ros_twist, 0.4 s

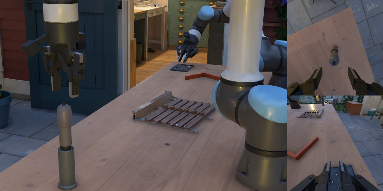R 593 -646 67, 11 80 -59, 99 -13 1, 20. L 511 643 256, 0 0 -100, 92 -39 0, 63. Camera 13 1418 513, 35 -89 -29, -93 -37 1

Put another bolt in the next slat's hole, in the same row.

right_twist: {linear: {x: 0.009, y: -0.033, z: -0.047}, angular: {x: 0.03, y: 0.00, z: 0.00}}
right_gripper: {position: 0.020}
left_twist: {linear: {x: 0.000, y: 0.000, z: 0.000}, angular: {x: 0.00, y: 0.00, z: 0.00}}
left_gripper: {position: 0.063}
